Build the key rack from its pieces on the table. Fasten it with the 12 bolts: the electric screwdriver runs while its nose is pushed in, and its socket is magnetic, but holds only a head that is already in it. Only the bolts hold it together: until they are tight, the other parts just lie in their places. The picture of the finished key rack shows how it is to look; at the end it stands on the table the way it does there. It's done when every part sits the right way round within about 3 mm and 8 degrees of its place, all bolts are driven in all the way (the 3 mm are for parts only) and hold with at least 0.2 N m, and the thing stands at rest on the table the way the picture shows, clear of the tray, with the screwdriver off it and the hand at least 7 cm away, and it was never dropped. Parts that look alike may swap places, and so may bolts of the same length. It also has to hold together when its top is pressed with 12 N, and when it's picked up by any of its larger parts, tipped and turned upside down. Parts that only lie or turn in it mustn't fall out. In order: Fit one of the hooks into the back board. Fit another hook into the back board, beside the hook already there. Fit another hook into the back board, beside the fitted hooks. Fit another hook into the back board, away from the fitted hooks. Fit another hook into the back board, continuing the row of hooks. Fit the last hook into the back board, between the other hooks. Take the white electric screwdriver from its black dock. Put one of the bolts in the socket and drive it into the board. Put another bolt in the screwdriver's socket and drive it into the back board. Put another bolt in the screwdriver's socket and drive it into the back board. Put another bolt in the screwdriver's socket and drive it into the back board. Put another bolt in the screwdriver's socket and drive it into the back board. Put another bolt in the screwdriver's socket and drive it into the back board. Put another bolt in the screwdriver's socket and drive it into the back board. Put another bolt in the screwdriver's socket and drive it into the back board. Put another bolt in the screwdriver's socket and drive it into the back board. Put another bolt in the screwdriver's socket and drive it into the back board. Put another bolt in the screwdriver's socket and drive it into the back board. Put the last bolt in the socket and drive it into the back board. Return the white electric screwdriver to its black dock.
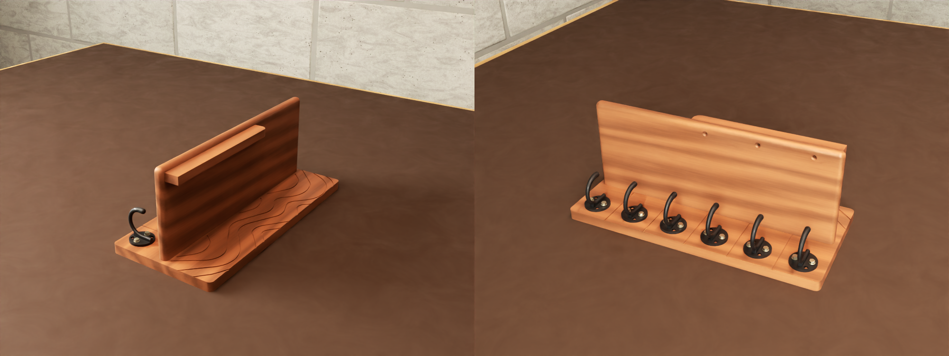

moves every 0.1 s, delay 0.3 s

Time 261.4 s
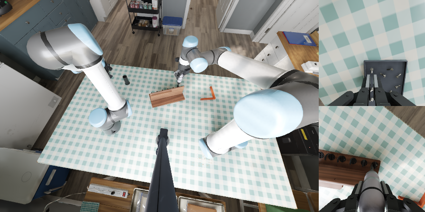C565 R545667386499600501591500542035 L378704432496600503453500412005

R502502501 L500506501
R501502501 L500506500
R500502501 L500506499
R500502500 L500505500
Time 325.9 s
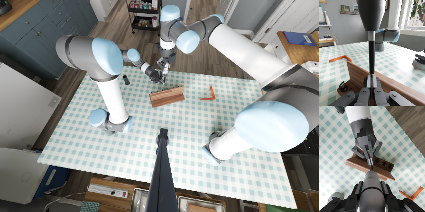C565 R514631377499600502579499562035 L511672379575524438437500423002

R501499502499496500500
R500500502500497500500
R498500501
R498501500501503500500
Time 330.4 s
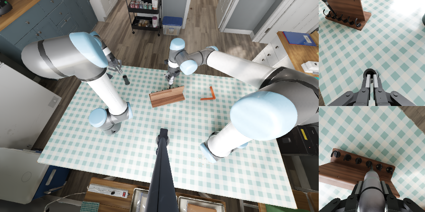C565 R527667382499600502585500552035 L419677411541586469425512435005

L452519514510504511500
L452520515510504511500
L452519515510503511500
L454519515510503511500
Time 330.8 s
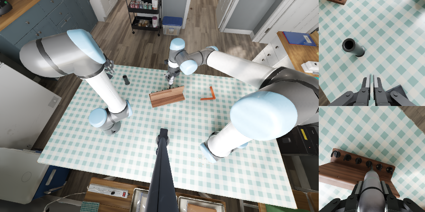C565 R527667382499600502585500552035 L398683417527594481420510440005

L454521514509503511500
L460521512508503510500
L465522510507503509500
L474520508506502507500
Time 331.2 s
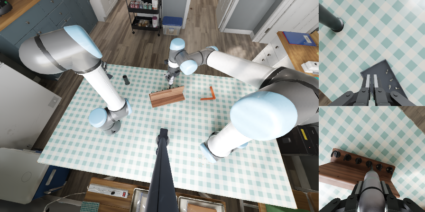C565 R527667382499600502585500552035 L378691424512599493416507446005

L483517506504501505500
L491512504
L496508502501501502500
L500503500
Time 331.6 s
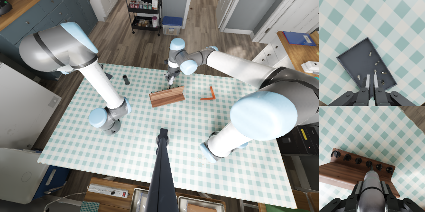C565 R527667382499600502585500552035 L363700428501600503414502449005

hold
L500500500
hold
hold
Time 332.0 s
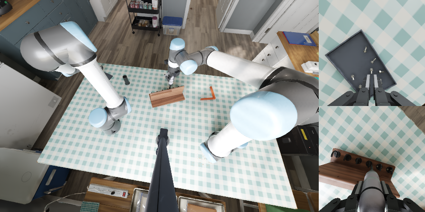C565 R527667382499600502585500552035 L360704429498600504413500450005

hold
hold
hold
hold
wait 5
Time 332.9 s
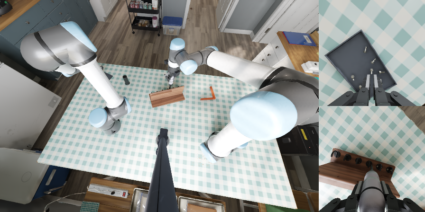C565 R527667382499600502585500552035 L360704429498600505413500450005

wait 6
R499500500 L500501500
R499501500 L500503501
R499502499 L500505501
R498502499 L500506501
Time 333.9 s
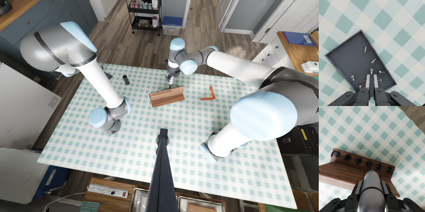C565 R527667382499600502585500552035 L360704429498600505413500450005

R498503500 L500506500
R499503500 L499506500
R500502500 L499504500
R500501500 L500503500
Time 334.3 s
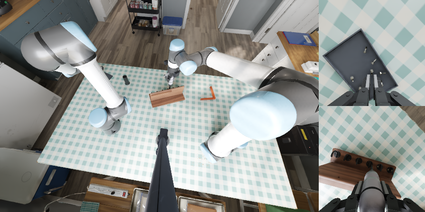C565 R526668381499600502585500552035 L360706430498600505413500450005

R500501500
hold
hold
L500501500500500500495
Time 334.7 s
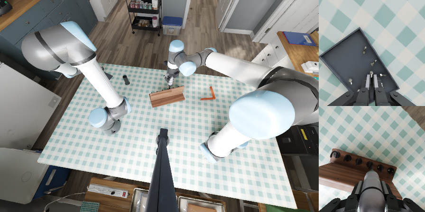C565 R526669381499600502585500552035 L360708430498600505413500450005

hold
hold
hold
hold
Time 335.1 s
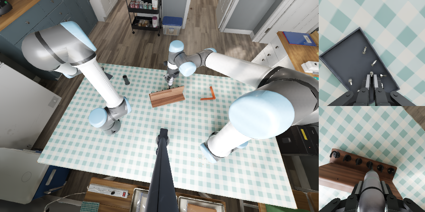C565 R526669381499600502585500552035 L360708430498600505413500450002

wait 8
L500500500
R500500500 L500498500
R500502500 L501494500
R500503500 L503488499
R501503500 L507483497499500499500
R501505500 L514479495498499497500
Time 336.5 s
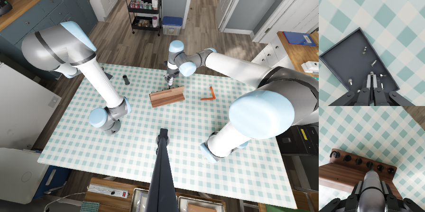C565 R526670381499600502585500552035 L360708430498600504413500450002

R500505500 L521476492496498495500
R500504500 L531475487494498493500
L539477483493497492500
R501504500 L544479481492497491500
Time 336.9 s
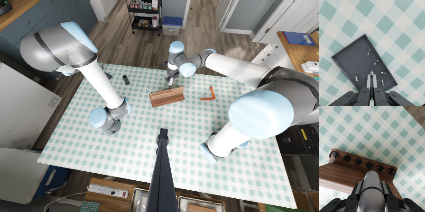C565 R526671381499600502585500552035 L363701428499600503414501450002

L547480480491497490500
L549481480491496490500
R500504500 L550481480491496490500
L551483480491497490500
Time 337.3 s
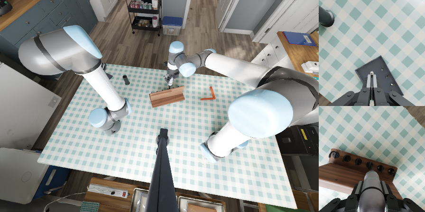C565 R526671382499600502585500552035 L379691422509599495416505446002

L552485480491497490500
R500504500 L551487480490497490500
L551487479490496490500
R500504499 L551488478490496490500
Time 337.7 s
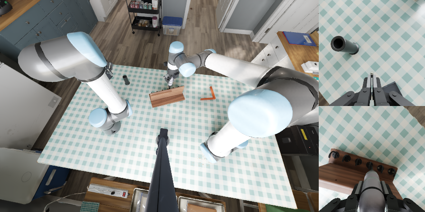C565 R526671382499600502585500552035 L400683413523596483420509441002

L550488478491497490500
R500504500 L550489478490497490500
L549490479490497491500
L550491480490497491500
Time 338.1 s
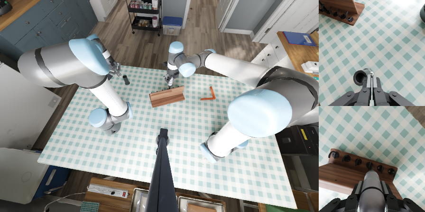C565 R526671382499600502585500552035 L422677403536589472424510436002

R500504499 L551492481490497491500
L551494480490497490500
R500504500 L550496480490497491500
L551496479490497491500
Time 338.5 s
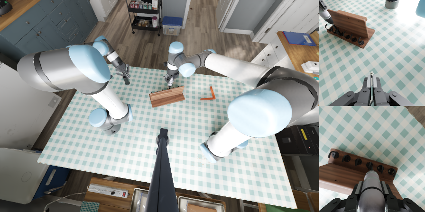C565 R526671382499600502585500552035 L444673394547580462428510431002

L551497479490497491500
R500504500 L551499479490497491500
L551501479490497491500
L551503479490497491500
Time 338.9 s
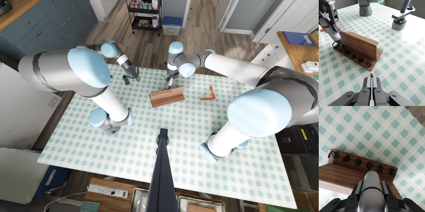C565 R526672382499600502585500552035 L466671384557567453432507427002

L549505481490498492500
L544508483491498493500
L538511485492498493500
L528512488494498494500
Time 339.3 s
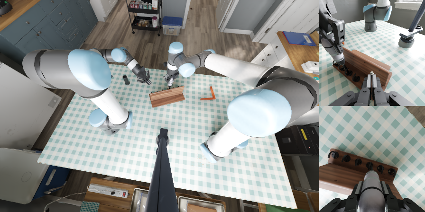C565 R526672382499600501585500552035 L487671375566552446435504424002

L519511491496498496500
L510508495
L505506498
hold
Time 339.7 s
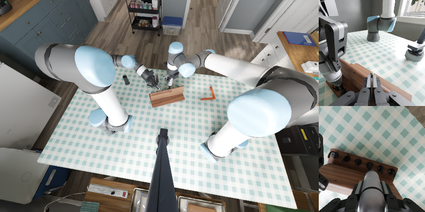C565 R526672382500600501585500552035 L504675368571540441436500423002

hold
hold
hold
hold
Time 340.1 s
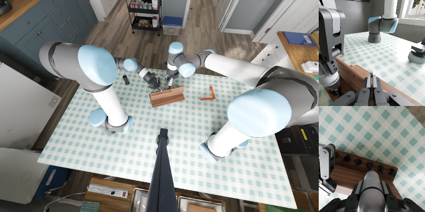C565 R526672382499600502585500552035 L507677367572538442437501422002

hold
L500501500
L500502500
L500503499
hold
R500499500500500500500 L500500500
hold
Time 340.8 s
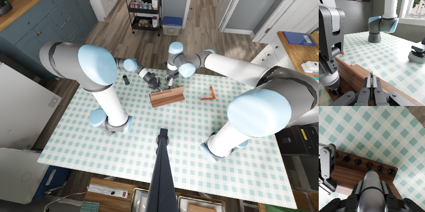C565 R526672382499600502585500552035 L506678367572538442437501422002

hold
hold
hold
hold
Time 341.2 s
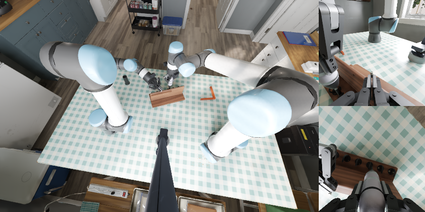C565 R526671382499600501585500552035 L506678367572538442437501422002

hold
R500501500
R500499500
R500496499 L500501499
R500492499
R500486500
R500480501
R500477501
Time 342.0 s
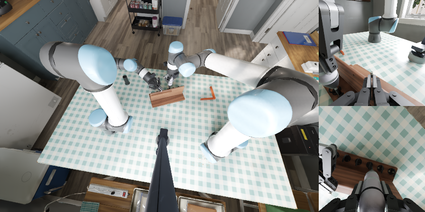C565 R526671382499600502585500552035 L506678366572538442437501422002

R500475500
R500477500
R500484500
R500491500
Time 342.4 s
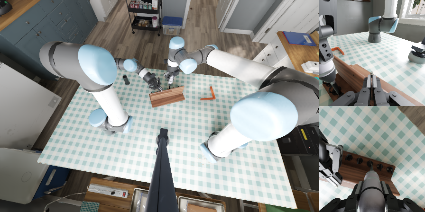C565 R526663382499600502585500552035 L506678366572538442437501422002

hold
hold
hold
hold
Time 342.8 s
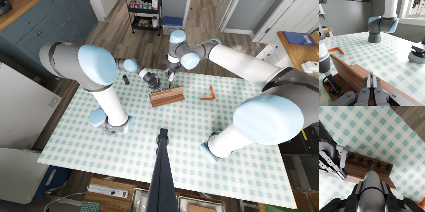C565 R526657382499600502585500552035 L506678366572538442437501422002

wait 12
R499495500500499500500 L500499501499500500500
R497490499500498500500 L500496502
R493481499500497500500 L500493507498500498500
R489473498500495500500 L499491514497501496500
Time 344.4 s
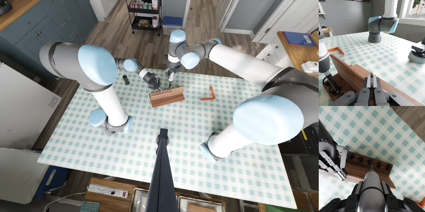C565 R526656382499600501585500552035 L506678366572537442437500422002

R483463496500493500500 L498490518496501495500
R478457494500491500500 L499490519496500495500
R477457494500491500500 L499492517496500495500
R479463494500492501500 L499494513496501496500
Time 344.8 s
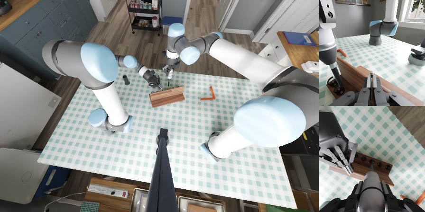C565 R522647381499600502582500557035 L506675371573533440437500422002

R483473495500493501500 L499497508497500497500
R487483496499495500500
R492493498499497500500
R496499500
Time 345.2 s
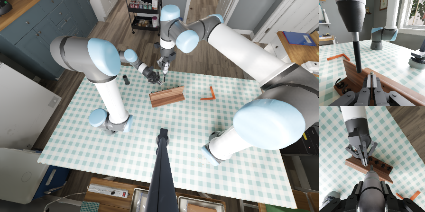C565 R513630378499600502574499567035 L506671377575525439437500423002

R499501500
L500500500
R500499500
hold
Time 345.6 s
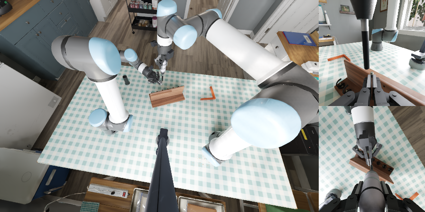C565 R509628378499600501571500570035 L506672377575524439437500422002

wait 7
R500500498
R499502496
R498504495
R498504495
R499503496500499500500
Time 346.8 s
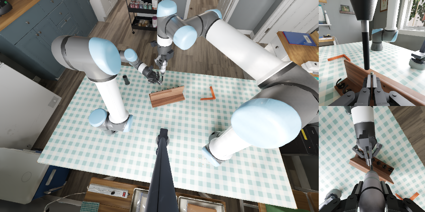C565 R510628377499600501571500570035 L506672377575524439437500422002

R499503499500498500500
R500503500500497500500
R500502499500497500500
R501500499500497500500
